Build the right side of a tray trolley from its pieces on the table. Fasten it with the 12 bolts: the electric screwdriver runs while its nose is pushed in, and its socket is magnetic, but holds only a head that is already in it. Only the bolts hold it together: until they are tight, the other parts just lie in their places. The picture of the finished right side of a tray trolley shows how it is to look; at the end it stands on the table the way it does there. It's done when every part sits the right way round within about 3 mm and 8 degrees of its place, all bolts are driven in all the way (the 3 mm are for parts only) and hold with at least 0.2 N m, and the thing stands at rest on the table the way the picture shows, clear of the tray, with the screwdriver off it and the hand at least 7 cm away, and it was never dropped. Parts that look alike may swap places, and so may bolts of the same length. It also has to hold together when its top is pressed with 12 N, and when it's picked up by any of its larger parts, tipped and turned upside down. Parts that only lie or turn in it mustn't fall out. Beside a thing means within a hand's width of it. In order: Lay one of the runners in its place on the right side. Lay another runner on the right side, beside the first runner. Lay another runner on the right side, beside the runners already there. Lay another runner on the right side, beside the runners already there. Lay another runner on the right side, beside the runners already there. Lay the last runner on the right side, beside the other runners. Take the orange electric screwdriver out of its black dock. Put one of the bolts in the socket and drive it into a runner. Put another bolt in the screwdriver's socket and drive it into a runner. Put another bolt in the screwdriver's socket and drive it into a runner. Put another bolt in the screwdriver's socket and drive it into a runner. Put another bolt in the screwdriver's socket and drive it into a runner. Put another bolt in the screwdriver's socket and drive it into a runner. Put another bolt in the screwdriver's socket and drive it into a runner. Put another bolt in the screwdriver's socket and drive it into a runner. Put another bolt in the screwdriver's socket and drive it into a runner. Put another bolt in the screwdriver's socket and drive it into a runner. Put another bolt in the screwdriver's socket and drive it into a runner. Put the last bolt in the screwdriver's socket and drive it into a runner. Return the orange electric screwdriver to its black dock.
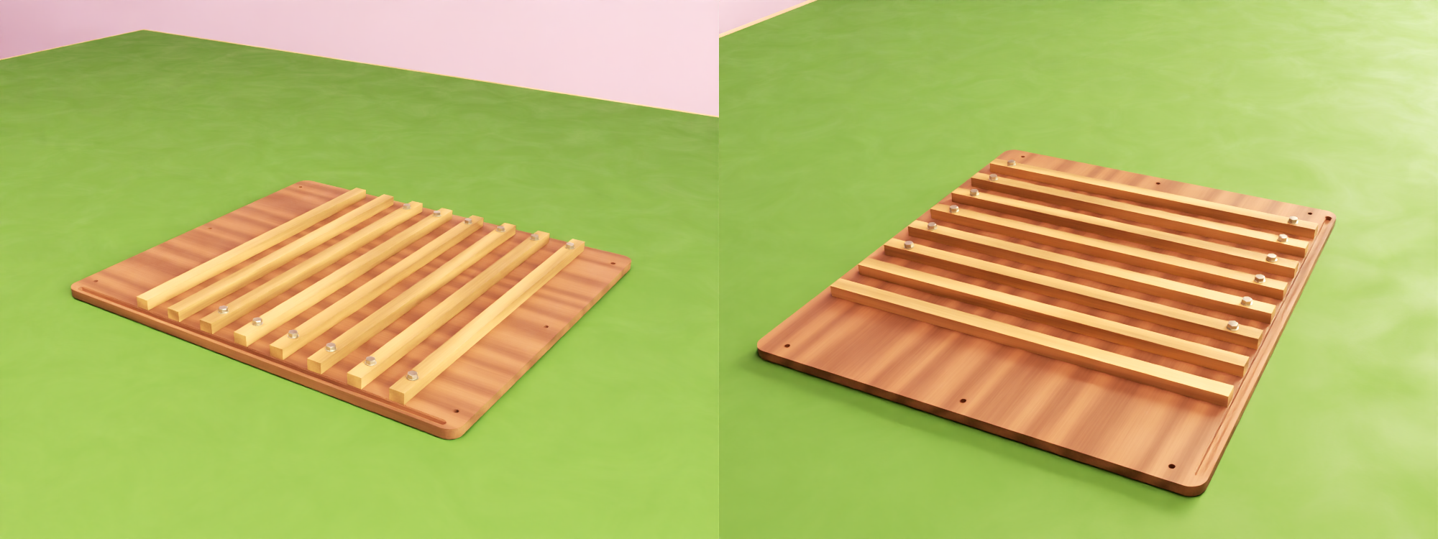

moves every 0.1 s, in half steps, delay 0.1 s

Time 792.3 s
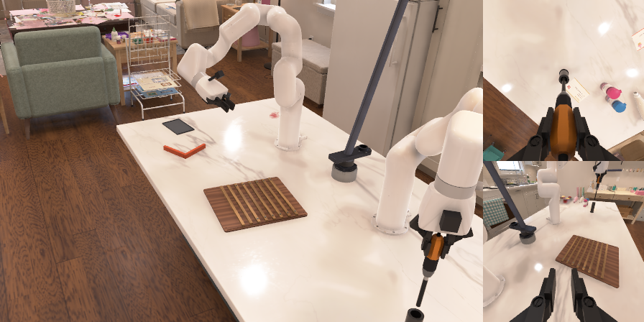C530 R489686684568537437432500427022e536611729 L607671452500600504597501477027e660627539

L499512502
L499526502
L500538500
L500550500
